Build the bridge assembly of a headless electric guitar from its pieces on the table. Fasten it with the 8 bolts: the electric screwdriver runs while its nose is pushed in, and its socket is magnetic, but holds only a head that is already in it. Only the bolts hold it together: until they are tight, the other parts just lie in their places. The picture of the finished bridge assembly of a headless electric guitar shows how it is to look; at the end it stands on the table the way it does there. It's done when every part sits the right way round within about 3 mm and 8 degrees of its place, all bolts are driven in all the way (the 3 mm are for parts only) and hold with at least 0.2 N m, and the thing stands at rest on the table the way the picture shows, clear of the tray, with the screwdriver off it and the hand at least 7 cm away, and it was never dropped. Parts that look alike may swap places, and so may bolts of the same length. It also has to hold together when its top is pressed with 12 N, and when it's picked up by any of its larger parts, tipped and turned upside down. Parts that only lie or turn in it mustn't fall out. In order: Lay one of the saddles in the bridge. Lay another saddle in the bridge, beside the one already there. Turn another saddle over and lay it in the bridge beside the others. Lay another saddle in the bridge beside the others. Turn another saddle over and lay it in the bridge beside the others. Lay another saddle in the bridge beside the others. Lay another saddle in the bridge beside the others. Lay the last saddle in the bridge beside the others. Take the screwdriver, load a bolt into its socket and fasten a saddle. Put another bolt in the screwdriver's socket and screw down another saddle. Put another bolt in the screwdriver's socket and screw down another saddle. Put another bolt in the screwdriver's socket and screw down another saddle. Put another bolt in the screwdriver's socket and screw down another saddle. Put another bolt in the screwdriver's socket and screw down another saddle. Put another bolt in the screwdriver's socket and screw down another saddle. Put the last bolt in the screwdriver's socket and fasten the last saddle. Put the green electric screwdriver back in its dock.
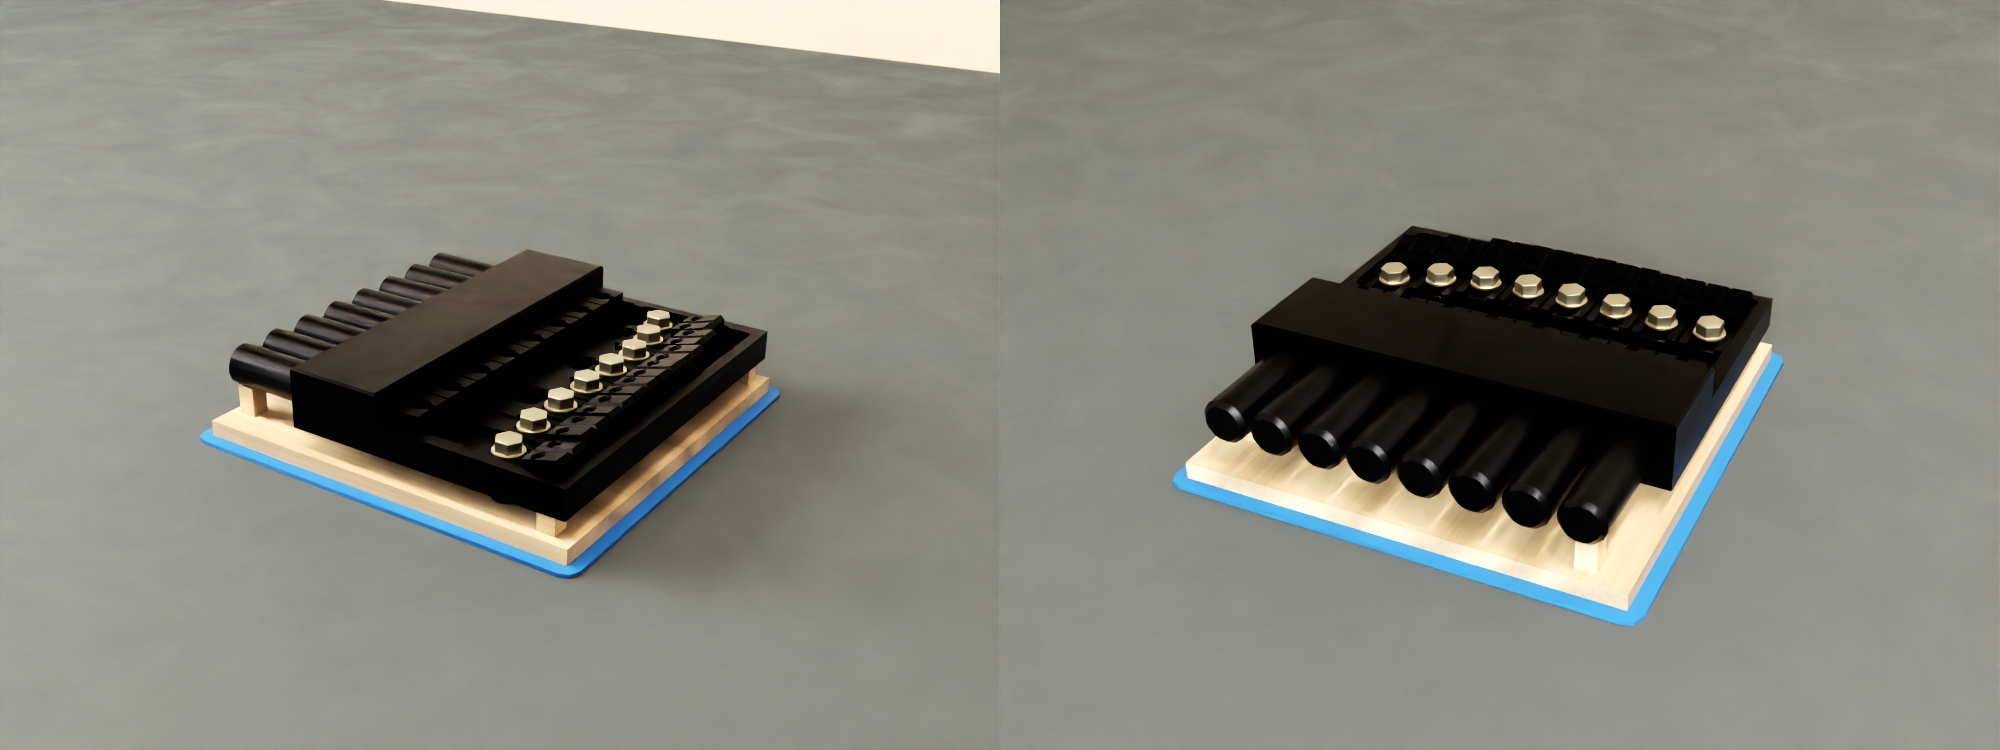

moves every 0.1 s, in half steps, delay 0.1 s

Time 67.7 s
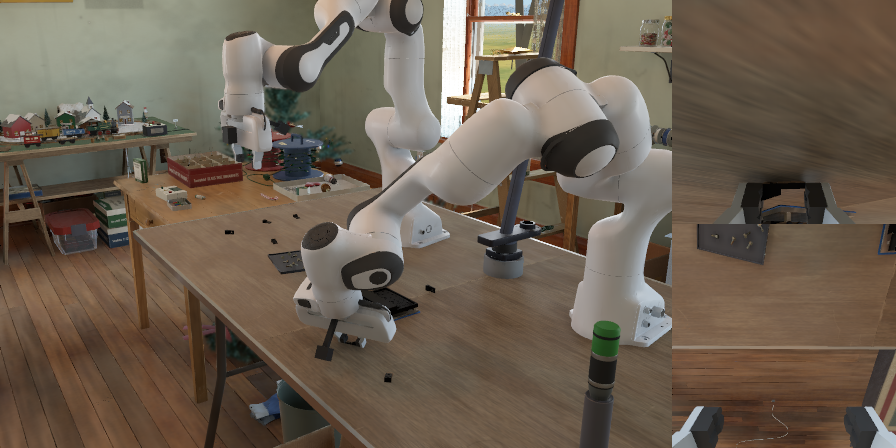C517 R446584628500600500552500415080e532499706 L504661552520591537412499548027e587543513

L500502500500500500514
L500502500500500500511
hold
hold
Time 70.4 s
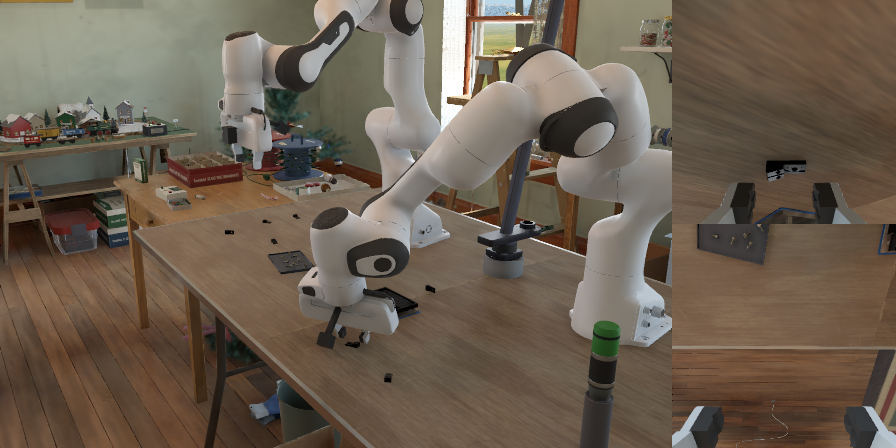C517 R446585628500600500552500415080e532500706 L505658552513596523412500548038e588535519

L508498498469500517500
L506500500478502511500
L504500498486502505500
L500500500494500504500
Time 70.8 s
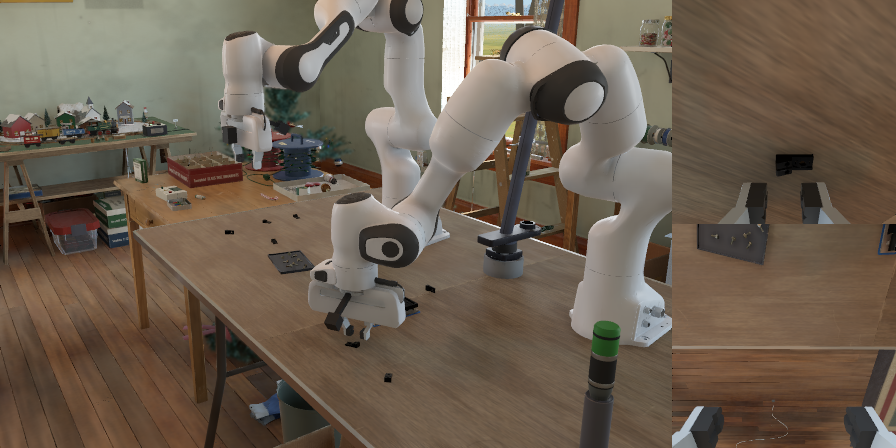C517 R446584628500600500552500415080e532500706 L507658552501600503412500548022e587527530

hold
hold
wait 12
L500502500
L500506500
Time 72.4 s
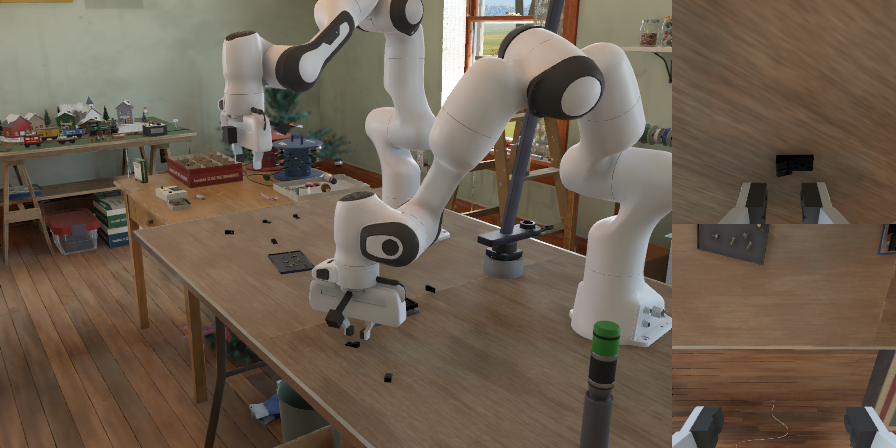C517 R446585628500600500552500415080e532499706 L507658552500600500412500548022e587526531

L500510500
L500514500
L500514500
L500512500
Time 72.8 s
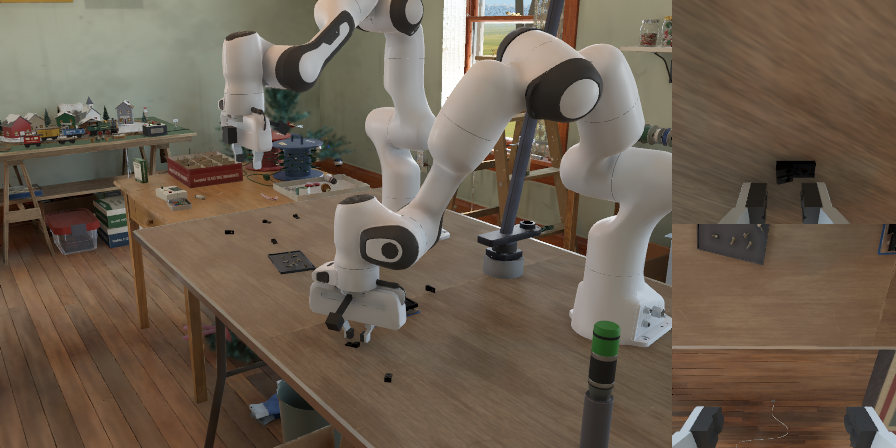C517 R446584628500600500552500415080e532500706 L507659552500600500412500548022e586527531

L500508500500498500500
L500506500
L500502500500500500500
L500500500500500500485
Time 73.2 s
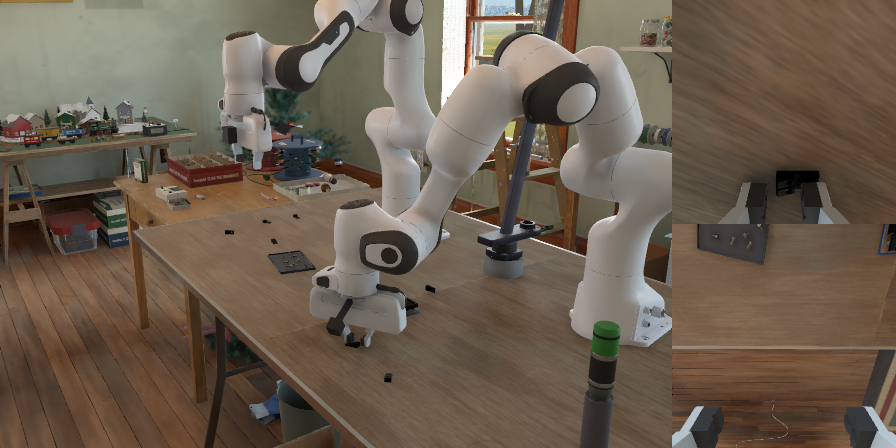C517 R446585628500600500552500415080e532500706 L507662552500600500412500547022e585528531

hold
hold
hold
hold
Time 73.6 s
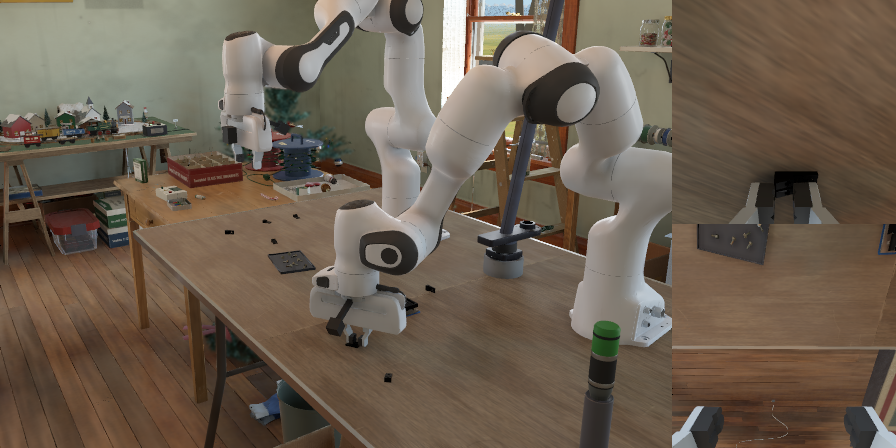C517 R446585628500600500552500415080e532500706 L507662552500600500412500547011e585528531

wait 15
L500498500
L500492500
L504482504500498500500
L510472510500492500500
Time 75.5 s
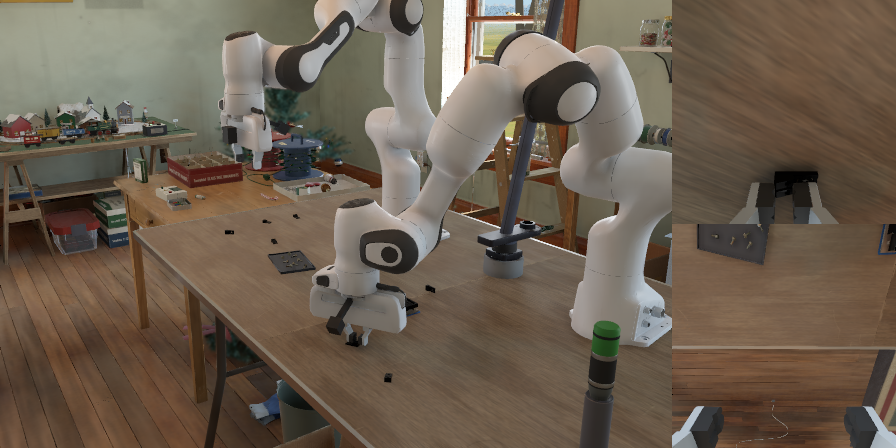C517 R446585628500600500552500415080e532500706 L507660552500600500412500547011e585528531

L521464523500482500500
L531456537500472500500
L540456552500462498500
L547462566500454498500
